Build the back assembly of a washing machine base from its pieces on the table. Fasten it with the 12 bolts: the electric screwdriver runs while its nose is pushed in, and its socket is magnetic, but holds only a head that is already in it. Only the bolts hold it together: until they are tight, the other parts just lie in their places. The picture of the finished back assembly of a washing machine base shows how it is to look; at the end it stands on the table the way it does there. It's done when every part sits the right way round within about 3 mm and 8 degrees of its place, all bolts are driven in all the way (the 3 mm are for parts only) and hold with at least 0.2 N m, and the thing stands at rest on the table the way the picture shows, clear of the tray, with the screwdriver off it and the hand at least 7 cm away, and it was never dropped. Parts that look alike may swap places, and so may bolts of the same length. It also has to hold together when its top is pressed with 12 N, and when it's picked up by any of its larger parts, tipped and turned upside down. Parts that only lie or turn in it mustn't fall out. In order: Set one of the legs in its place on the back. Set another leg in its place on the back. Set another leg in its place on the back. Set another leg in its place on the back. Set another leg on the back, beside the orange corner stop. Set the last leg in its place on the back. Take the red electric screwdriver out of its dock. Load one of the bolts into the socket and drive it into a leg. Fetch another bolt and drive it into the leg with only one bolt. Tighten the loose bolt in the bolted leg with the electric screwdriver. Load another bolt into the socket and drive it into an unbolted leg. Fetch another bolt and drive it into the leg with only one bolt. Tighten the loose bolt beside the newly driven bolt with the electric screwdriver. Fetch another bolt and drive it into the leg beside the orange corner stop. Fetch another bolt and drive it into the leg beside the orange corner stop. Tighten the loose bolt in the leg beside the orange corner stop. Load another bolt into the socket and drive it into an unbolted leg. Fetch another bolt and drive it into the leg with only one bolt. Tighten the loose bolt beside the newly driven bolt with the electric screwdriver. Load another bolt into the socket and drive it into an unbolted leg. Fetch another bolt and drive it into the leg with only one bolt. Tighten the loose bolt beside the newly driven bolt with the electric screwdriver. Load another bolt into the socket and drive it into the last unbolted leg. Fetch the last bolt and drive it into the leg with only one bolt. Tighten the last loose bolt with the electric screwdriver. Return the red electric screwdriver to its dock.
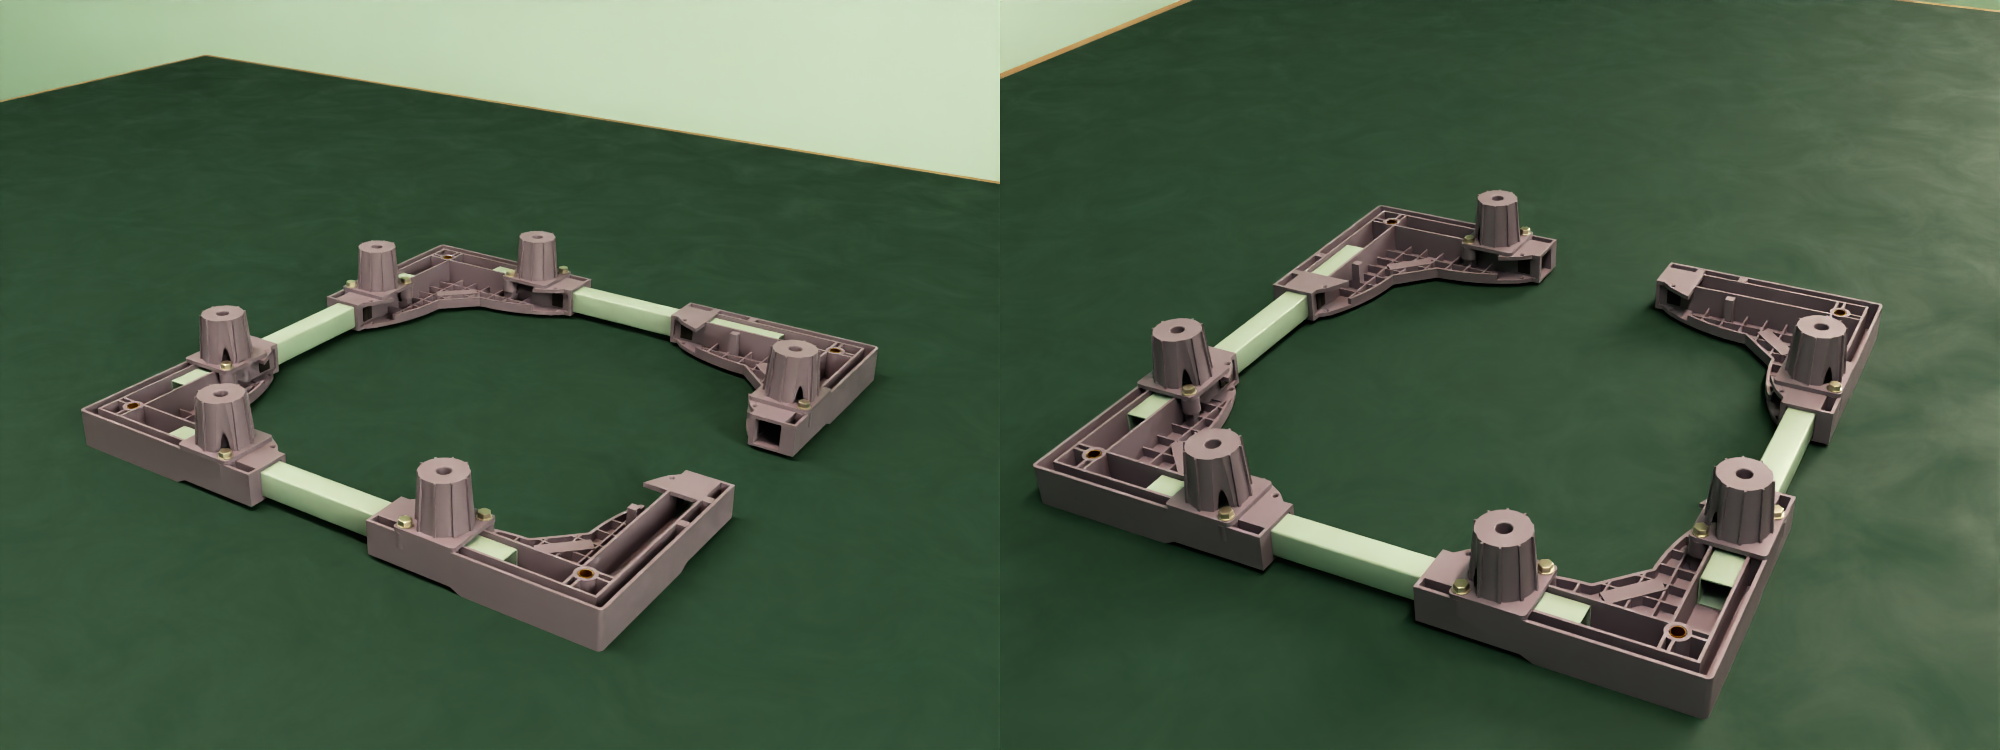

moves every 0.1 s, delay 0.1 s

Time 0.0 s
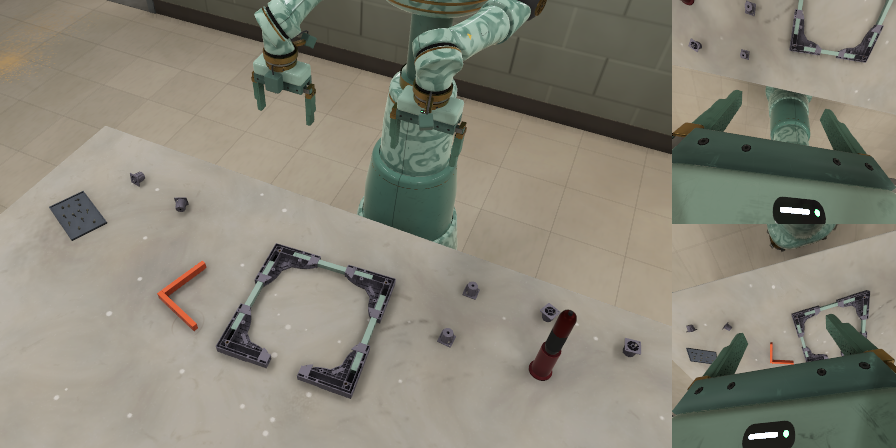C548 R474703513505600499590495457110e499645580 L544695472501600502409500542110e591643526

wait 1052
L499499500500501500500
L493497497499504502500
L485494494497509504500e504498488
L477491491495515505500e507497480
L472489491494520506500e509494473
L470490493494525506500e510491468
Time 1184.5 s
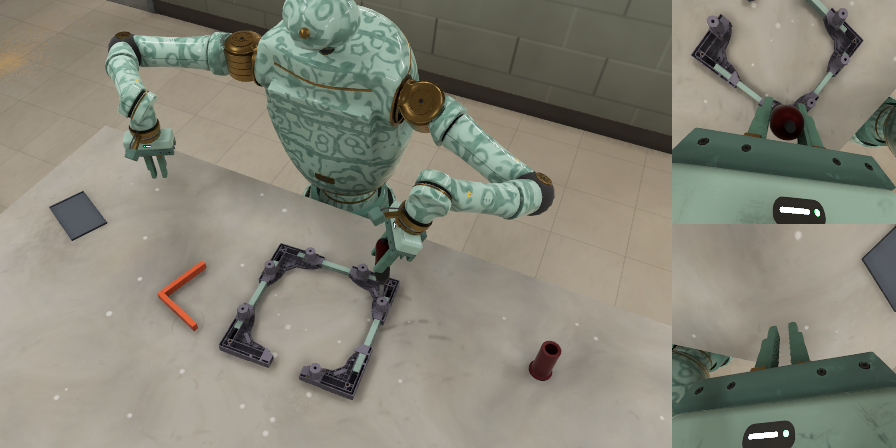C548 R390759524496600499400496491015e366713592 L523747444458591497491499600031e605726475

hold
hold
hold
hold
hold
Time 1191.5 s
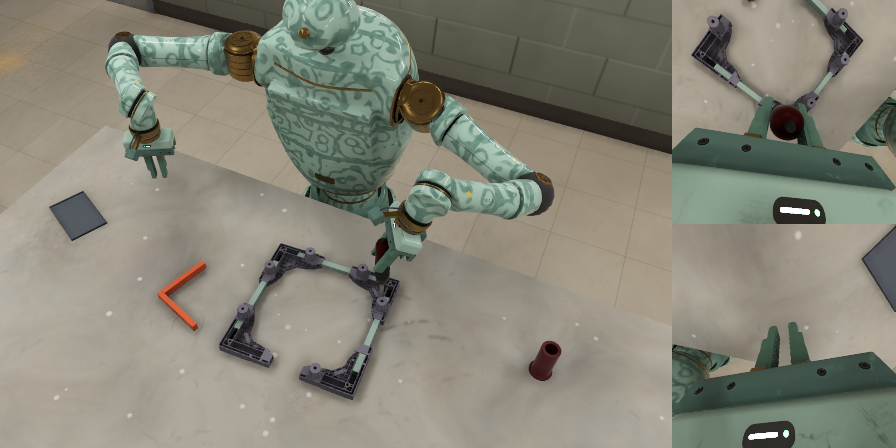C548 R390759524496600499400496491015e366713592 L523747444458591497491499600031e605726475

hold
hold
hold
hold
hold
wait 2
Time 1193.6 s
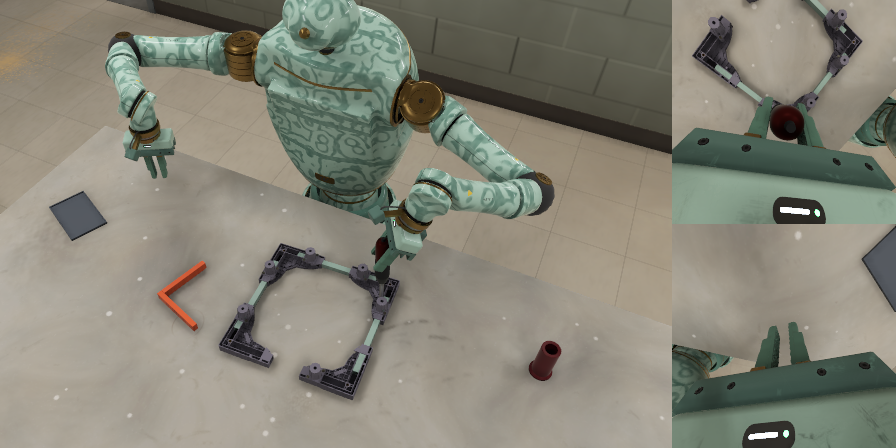C548 R390759524496600499400496491015e366713592 L523745444458591497491500600031e605726475

L497492502499500503500
L497494502500500503500
hold
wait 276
L501500500
L502501499
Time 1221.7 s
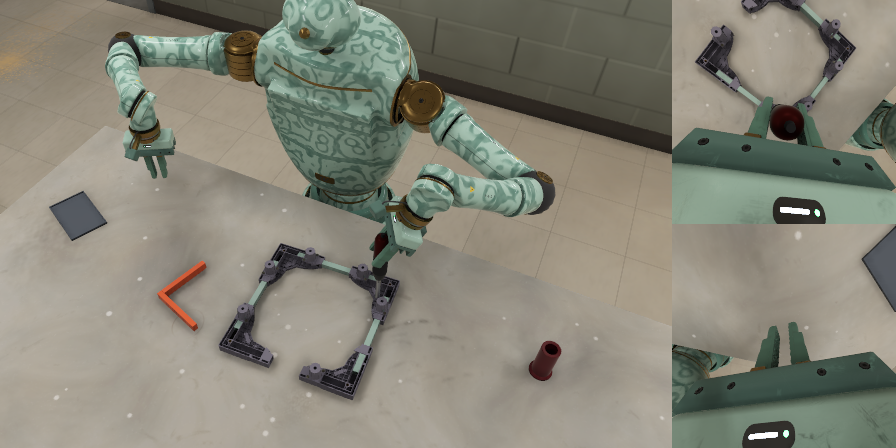C548 R390759524496600499400496491015e366713592 L522743445455589497491499600031e605726475

L502502498
L502503499
L501502500
L501501500
L501500500
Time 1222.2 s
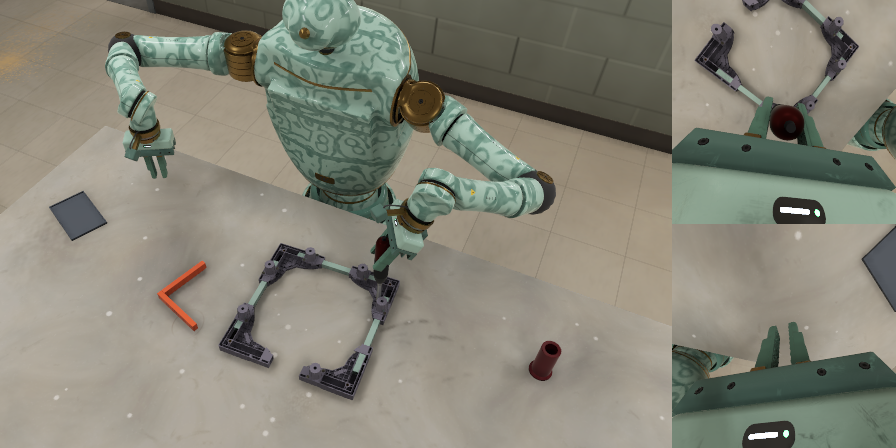C548 R390759524496600499400496491015e366713592 L523745444455589497491499600031e606726476

L501500500
hold
L501499501
L501499502
L500499502
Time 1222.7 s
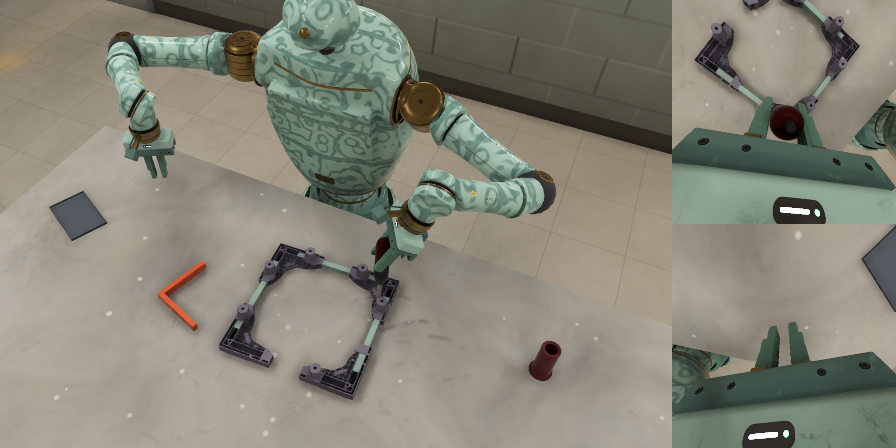C548 R390759524496600499400496491015e366713592 L523746444455589497491499600031e606726476

hold
hold
L500499500
hold
L501499500
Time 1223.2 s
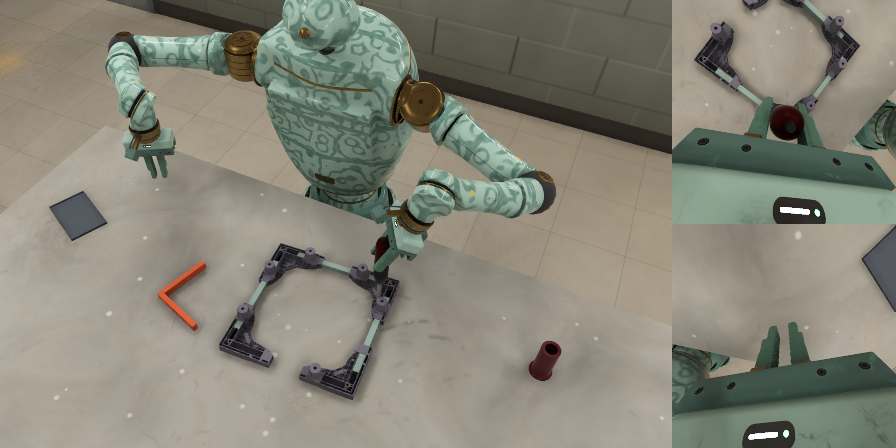C548 R390759524496600499400496491015e366713592 L523746444455589497491499600031e606726476

L501499501
hold
L501500501
hold
hold
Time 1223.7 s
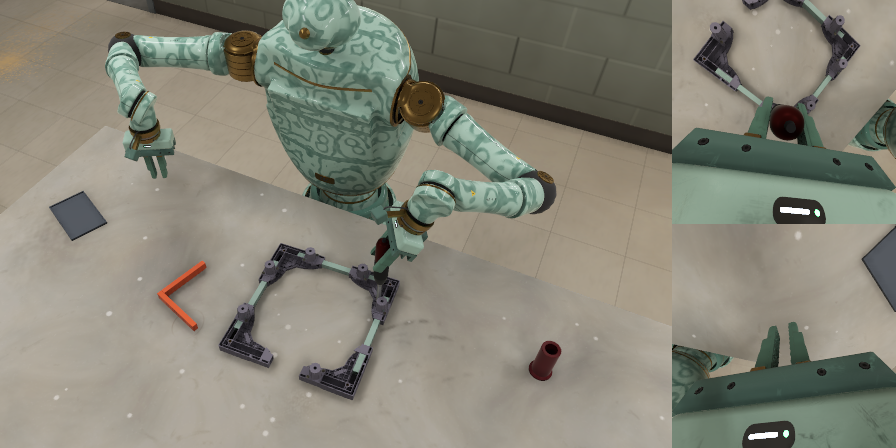C548 R390759524496600499400496491015e366713592 L523746444455589497491500600031e607726476

hold
hold
hold
hold
hold
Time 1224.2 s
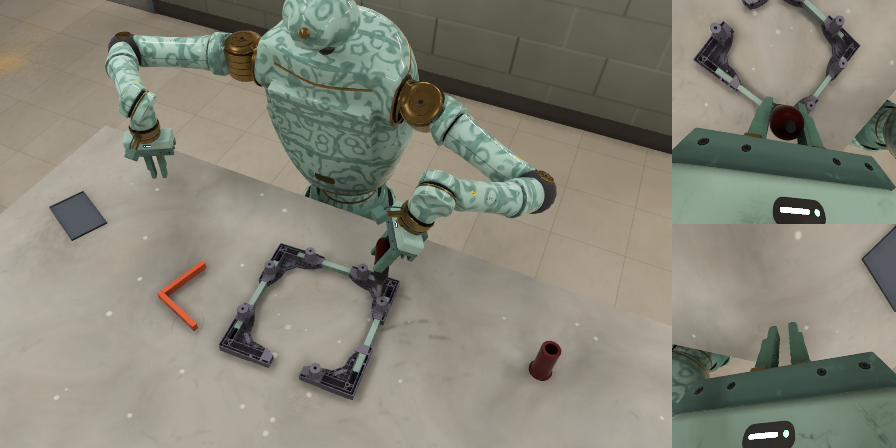C548 R390759524496600499400496491015e366713592 L523746444455589497491499600031e607726476

hold
hold
hold
hold
hold
